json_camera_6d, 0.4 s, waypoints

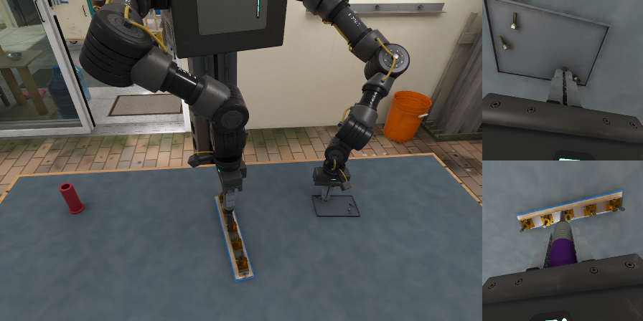R -34 101 812, -2 77 64, -25 -62 74, 31. L 300 128 1046, -1 77 64, -100 -3 2, 3. Camera 777, 1 -77 -64
{"right": {"position": [-0.034, 0.101, 0.812], "rotation": [-0.967, 0.151, -0.206, -0.255, -0.621, 0.742], "gripper": 0.031}, "left": {"position": [0.300, 0.128, 1.046], "rotation": [-0.032, 0.637, -0.770, -0.999, -0.030, 0.016], "gripper": 0.003}}

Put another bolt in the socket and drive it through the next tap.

{"right": {"position": [-0.035, 0.100, 0.811], "rotation": [-0.969, 0.146, -0.198, -0.245, -0.624, 0.742], "gripper": 0.000}, "left": {"position": [0.300, 0.125, 1.042], "rotation": [-0.032, 0.638, -0.769, -0.999, -0.031, 0.016], "gripper": 0.000}}
